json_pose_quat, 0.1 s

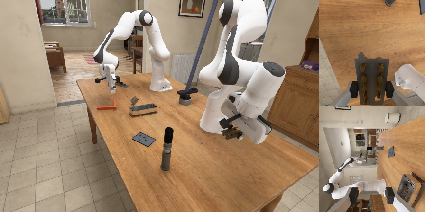R 550 -88 209, 0 100 -10, 0 -10 -100, 47. L 296 675 235, 0 -22 -98, -6 -97 22, 45. Camera 879 1028 630, -47 -76 -45, -87 50 6
{"right": {"position": [0.550, -0.088, 0.209], "rotation": [0.673, -0.740, -0.001, 0.001], "gripper": 0.047}, "left": {"position": [0.296, 0.675, 0.235], "rotation": [0.109, 0.994, -0.032, 0.003], "gripper": 0.045}}

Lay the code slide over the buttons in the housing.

{"right": {"position": [0.546, -0.053, 0.202], "rotation": [0.701, -0.713, -0.001, 0.001], "gripper": 0.044}, "left": {"position": [0.332, 0.643, 0.257], "rotation": [0.135, 0.990, -0.032, 0.005], "gripper": 0.035}}
